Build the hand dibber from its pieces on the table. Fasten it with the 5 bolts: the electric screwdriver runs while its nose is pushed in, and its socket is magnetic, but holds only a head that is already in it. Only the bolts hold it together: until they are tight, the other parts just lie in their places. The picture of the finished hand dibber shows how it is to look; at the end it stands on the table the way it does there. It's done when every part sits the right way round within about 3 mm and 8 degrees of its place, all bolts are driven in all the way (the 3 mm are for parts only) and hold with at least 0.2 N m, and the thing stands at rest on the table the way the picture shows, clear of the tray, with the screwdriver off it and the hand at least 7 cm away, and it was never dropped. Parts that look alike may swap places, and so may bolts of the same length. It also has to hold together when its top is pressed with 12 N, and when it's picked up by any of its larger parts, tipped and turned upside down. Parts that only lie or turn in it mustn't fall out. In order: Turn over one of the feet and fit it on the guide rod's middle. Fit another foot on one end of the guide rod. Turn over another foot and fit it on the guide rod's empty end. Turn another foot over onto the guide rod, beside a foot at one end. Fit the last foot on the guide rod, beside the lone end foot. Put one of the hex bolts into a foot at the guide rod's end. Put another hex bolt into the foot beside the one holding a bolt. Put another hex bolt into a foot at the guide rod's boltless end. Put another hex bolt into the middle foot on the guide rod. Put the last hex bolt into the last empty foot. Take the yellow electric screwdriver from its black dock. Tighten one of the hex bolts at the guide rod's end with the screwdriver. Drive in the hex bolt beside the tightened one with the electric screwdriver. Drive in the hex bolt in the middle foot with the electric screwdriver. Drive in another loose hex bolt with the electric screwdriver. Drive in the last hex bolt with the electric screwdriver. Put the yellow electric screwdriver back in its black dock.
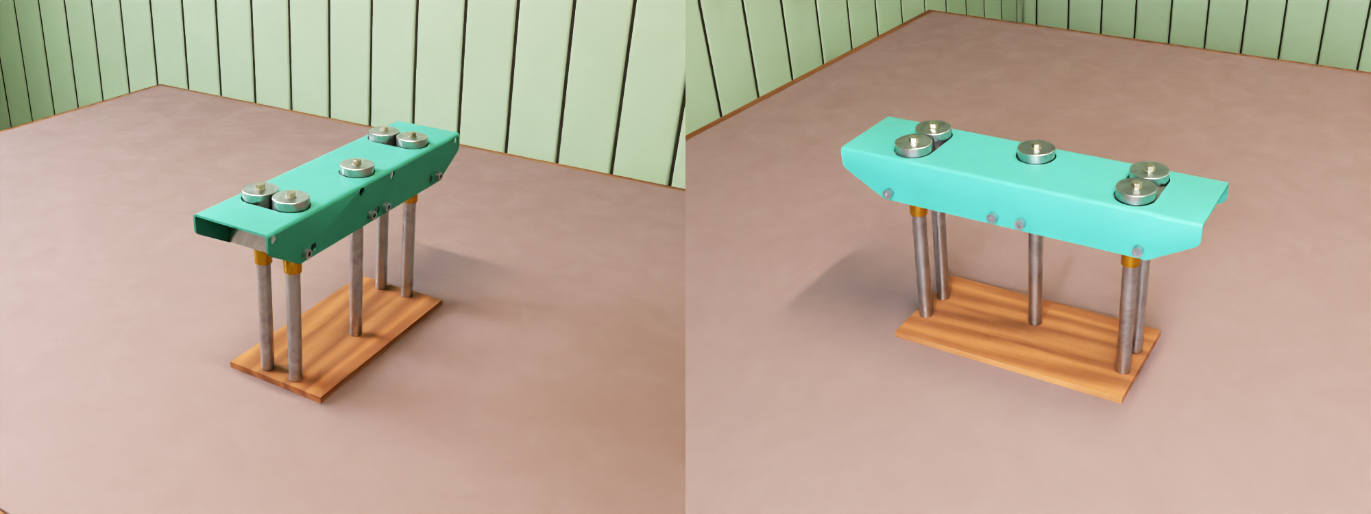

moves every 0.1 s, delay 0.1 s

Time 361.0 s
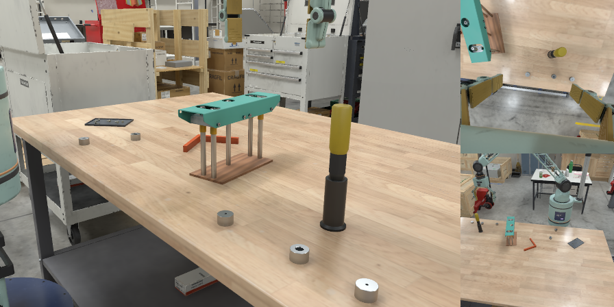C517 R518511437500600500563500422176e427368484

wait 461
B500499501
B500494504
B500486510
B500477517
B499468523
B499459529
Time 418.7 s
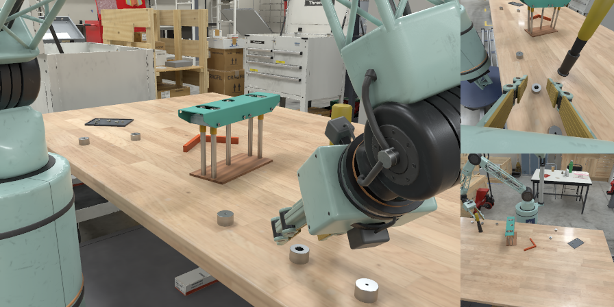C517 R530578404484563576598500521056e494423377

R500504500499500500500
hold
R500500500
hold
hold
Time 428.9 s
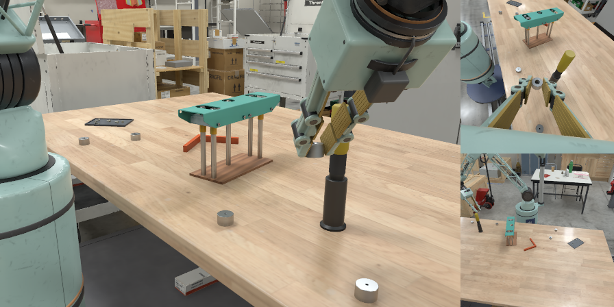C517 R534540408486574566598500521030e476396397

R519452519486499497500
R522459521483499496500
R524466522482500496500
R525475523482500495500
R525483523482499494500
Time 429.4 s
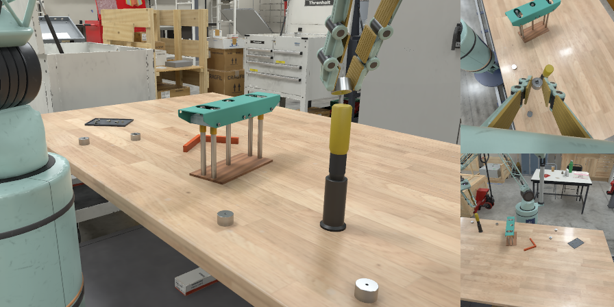C517 R545518419490591541598501522030e462380421

R524490523482499494500
R524495523481500494500
R524501523481500494500
R524506523481500494500
R524512523481499494500
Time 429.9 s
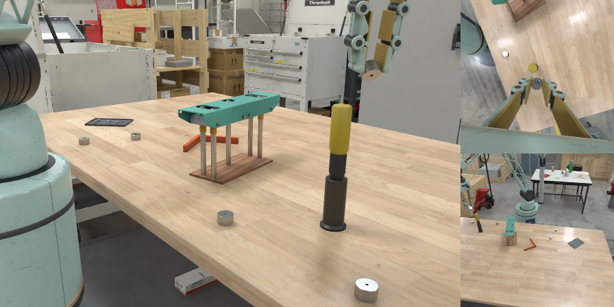C517 R558515430497600507597501522030e457376440

R524516523481499494500
R524523523481499494500
R524528523481499494500
R524535523481499494500
R523541522481499494500
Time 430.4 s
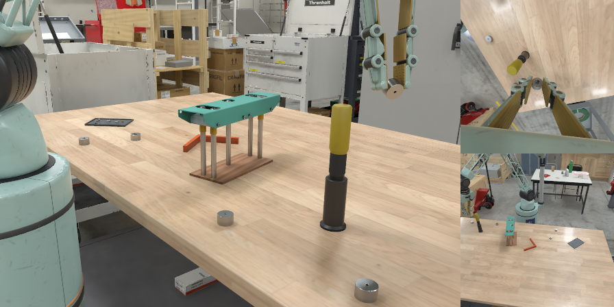C517 R571525442505596473597501523030e466379456

R521547520482498494500
R518550519484498494500
R516553516486498495500
R514554513488499496500
R511556510491499497500
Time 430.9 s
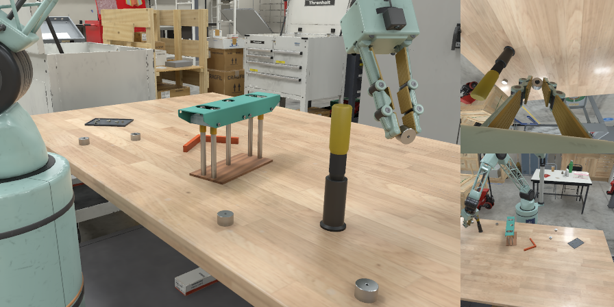C517 R582550452513583446597501524030e488394475

R508556508493499497500
R505552506495499498500
R503546503497499499500
R501535501499499499500
R500526499
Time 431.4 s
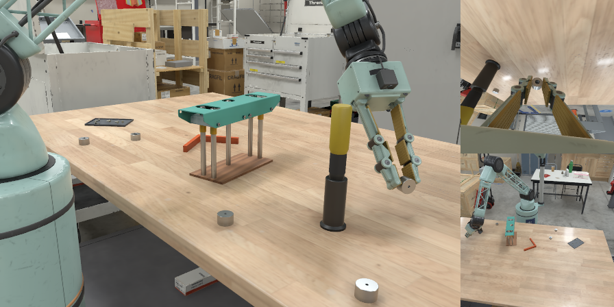C517 R586576455515576437597501524030e507414488

R499517499
R499511499
R499507500
R500505500
R500503500
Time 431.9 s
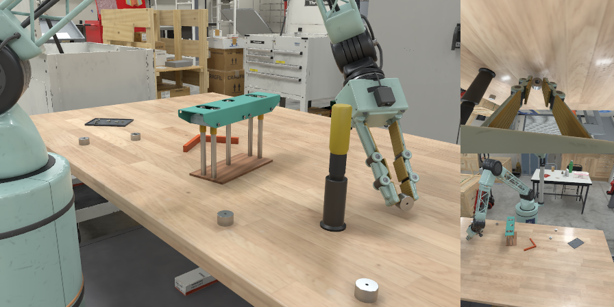C517 R586583455516576438597500525030e511419489

R500502500
hold
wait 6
R499501500
R499502500
R500502500
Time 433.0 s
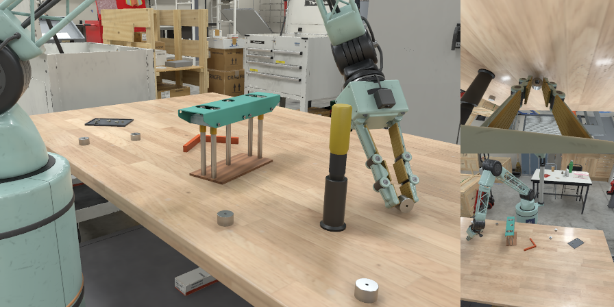C517 R586584455516577438597500525030e512420489

R501502500
R500502500
R500502499
R500502500
R500502500
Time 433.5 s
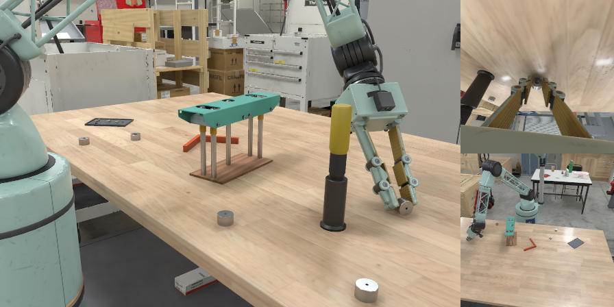C517 R586585455516576437597500525030e512421490

R500500500
hold
hold
hold
hold
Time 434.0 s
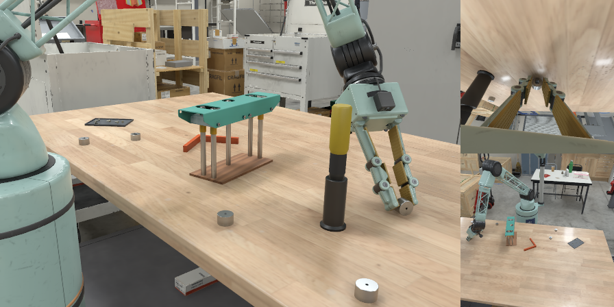C517 R586585455516577438597500525030e512421490

hold
hold
R500500500500500500515
R500500500500500500514
hold
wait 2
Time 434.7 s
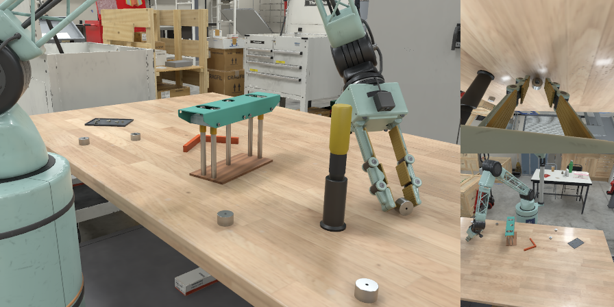C517 R586585455516576438597500525044e512421490

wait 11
R500499498502500501500
R501498497506500502500
R501497495511500503500
R501496494515500504500
R501496492518500505500
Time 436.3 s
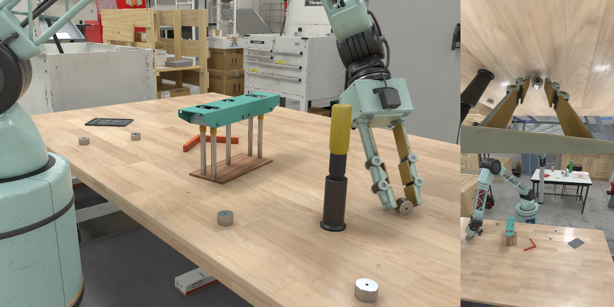C517 R586584454513583445597501525044e511418485

R502496492520500505500
R503498492521500505500
R503498492521500505500
R503499492521500505500
R503500493521500505500
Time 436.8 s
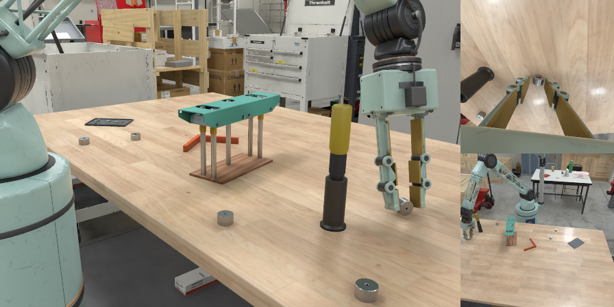C517 R587583450506597475597501525044e508410466

R502500493521500505500
R503500493521500505500
R502500493521500505500
R503501493521500505500
R502502494520500505500
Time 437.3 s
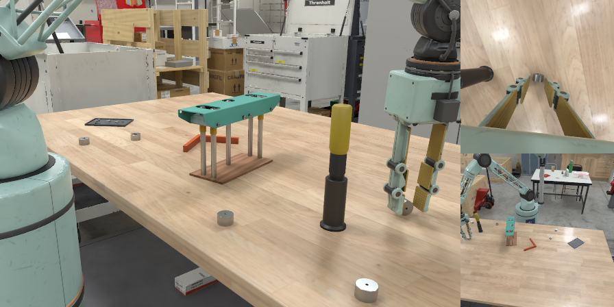C517 R588583447497600509597500525044e509411446

R502502495519501505500
R501502496516501504500
R501502496512500503500
R501501499508500501500
R501502499506500501500
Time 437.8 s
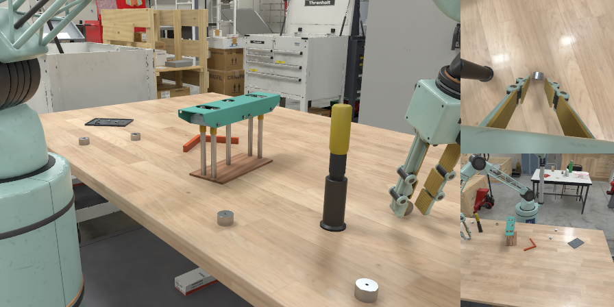C517 R589583444491594534597500525044e515419431

hold
hold
hold
hold
hold
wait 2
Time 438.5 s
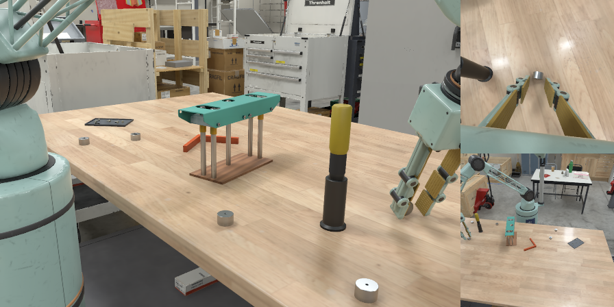C517 R589584444490592538597500525044e516421428

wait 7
R499501499
R499503499
R500503499
R500502500
R500501500
R500502500
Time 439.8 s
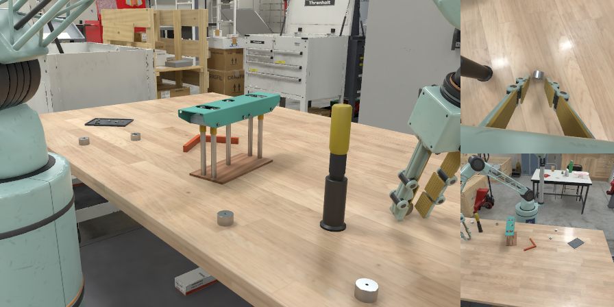C517 R588585444490592538597500525044e516422428

R500502499
R500502499
R500503500
R500500500
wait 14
R500500501
hold
R499500501
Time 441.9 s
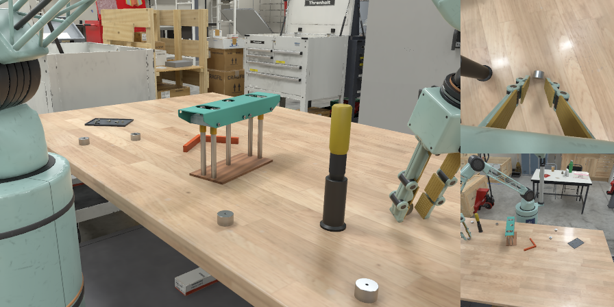C517 R588585444490592538597500525044e517422428

hold
hold
R501500500500500500460
R501500500500500500460
R500500500500500500460
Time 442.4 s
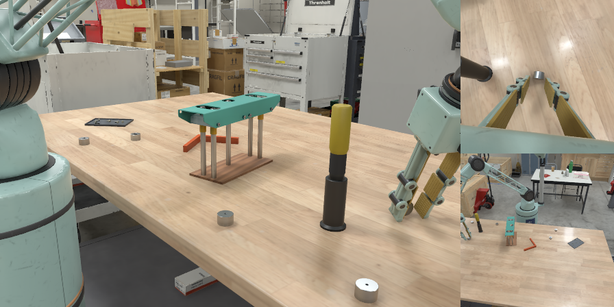C517 R588585444490592538597500525044e516422428

R500500500500500500464
hold
R500500500
hold
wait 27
R500493500
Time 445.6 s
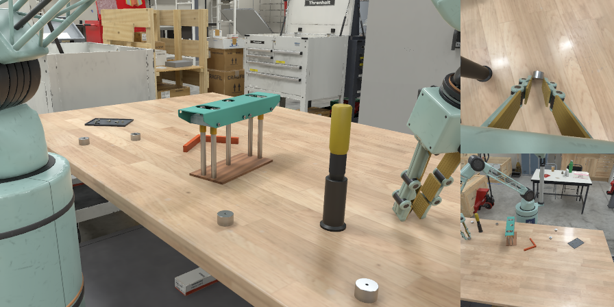C517 R588585444490592538597500525030e516422428

R500484501
R499474501499500500500
R497469503498500500500
R488468510494500499500
R477468520489500497500
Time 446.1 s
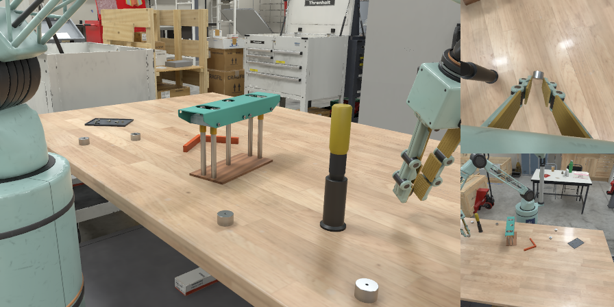C517 R587574445491593536597499525030e512416430

R469469527485499496500
R467469529483499496500
R467471530482499497500
R466472531482499498500
R465473531482499498500
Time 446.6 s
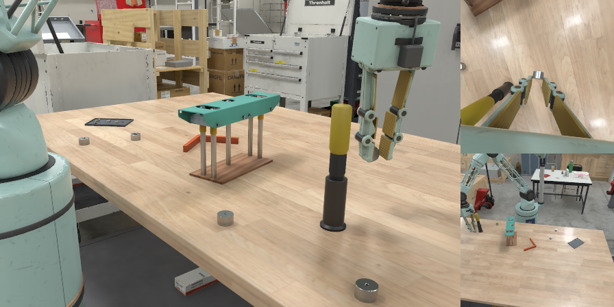C517 R571559459500600510597498525030e490394450

R465474532482500497500
R465476532483500497500
R466477531483500497500
R468479530484500498500
R468480529484500498500
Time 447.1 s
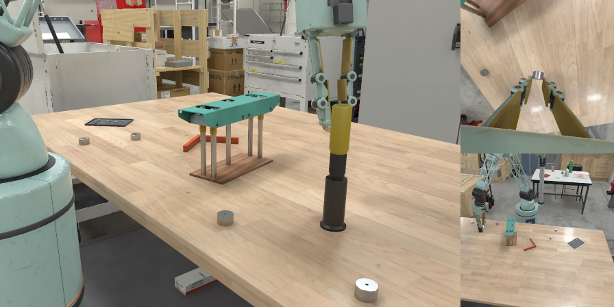C517 R554546475508597479597498526030e468381470

R469483529484500498500
R468483529484500497500
R469484529484500497500
R469485529484501497500
R469486529484501498500
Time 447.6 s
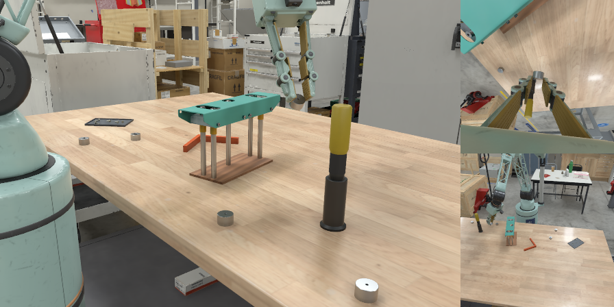C517 R538536491515587453596498527030e455378487

R468487529484501498500
R467488529483501497500
R466490531482501497500
R464491533482501497500
R463494534481501496500
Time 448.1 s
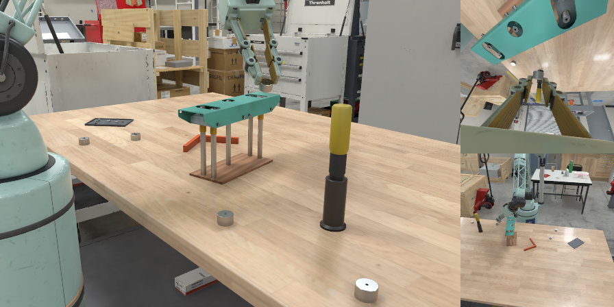C517 R521529507521569430596499527030e449382508

R463497534481501496500
R467503532482501496500
R472509526484502497500
R479514519488502498500
R486515512493502499500
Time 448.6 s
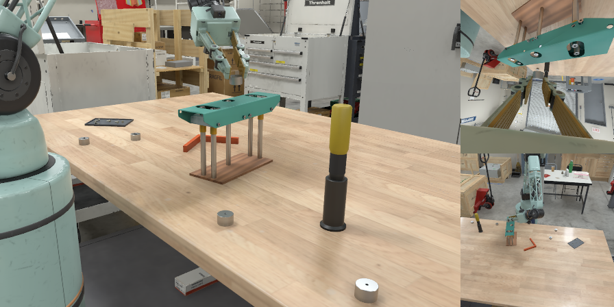C517 R504530523525544414596499528030e446395536

R492514506496501500500
R496511502
R499508501
R499505500
R500504501
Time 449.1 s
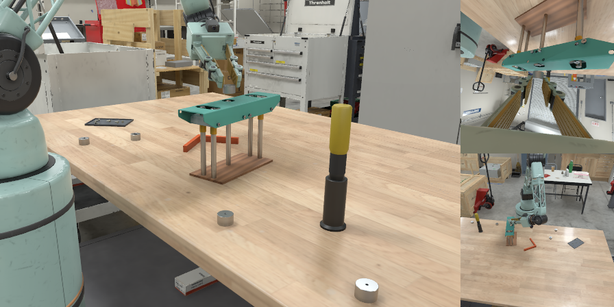C517 R501536525524538411596501527030e448403547

hold
R500501500
hold
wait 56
R500502500
R500504500
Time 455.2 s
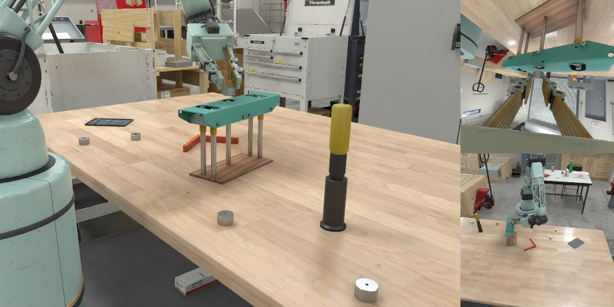C517 R501537525524539411596501527030e448404547

R499505500
R499505500
R499505500
R500505500
R500503500
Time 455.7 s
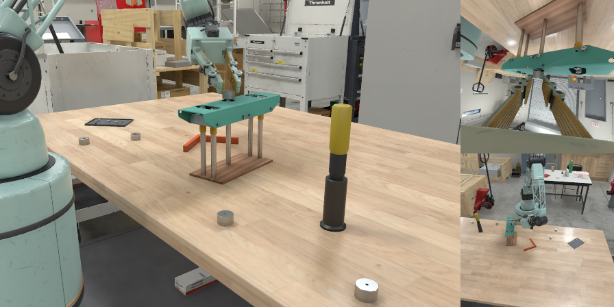C517 R501539525524538411596501527030e449405548

R500502500
hold
hold
R500501500
hold
R500502500
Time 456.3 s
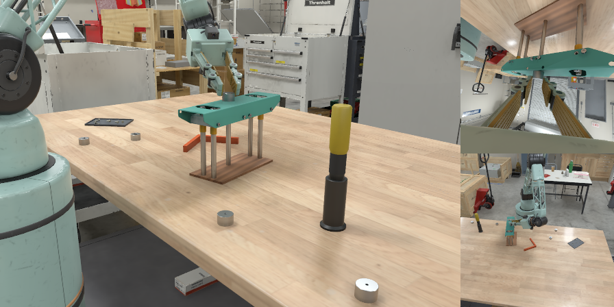C517 R500540525524539411596501527030e449406549

R500503500
R500504500
R500499500500500500500
hold
hold
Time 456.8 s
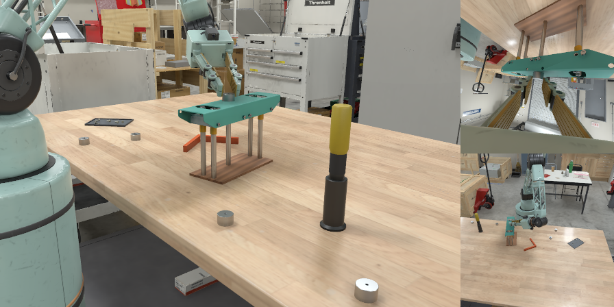C517 R500540525524538411596501527030e449406549

hold
hold
R500500500
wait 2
R501501500
R501502501
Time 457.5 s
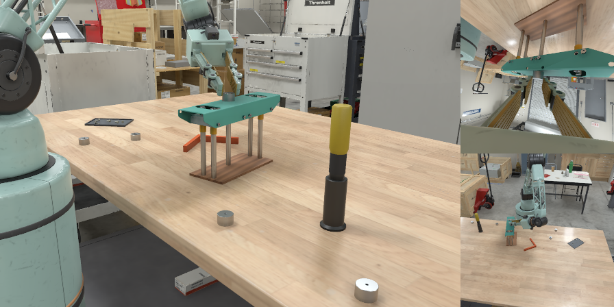C517 R501540525524538411596501527030e449406549

R500502501
R499502500
R499502500
hold
R500501499
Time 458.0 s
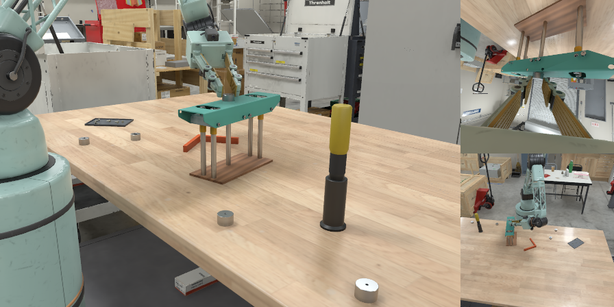C517 R500541525525538411596501527030e450407550

hold
R500501499
R500502499
R501502499
R501502499
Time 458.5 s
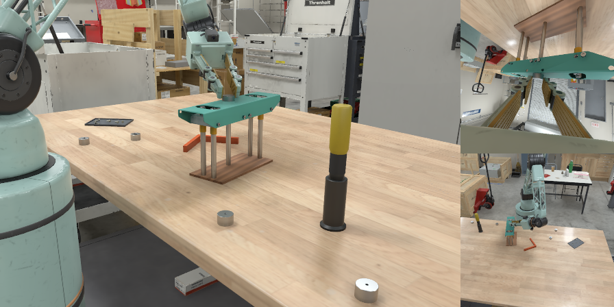C517 R500542525524538411596501527030e450407550

hold
R501501500500500499500
R501501500
R501502500
R500502500
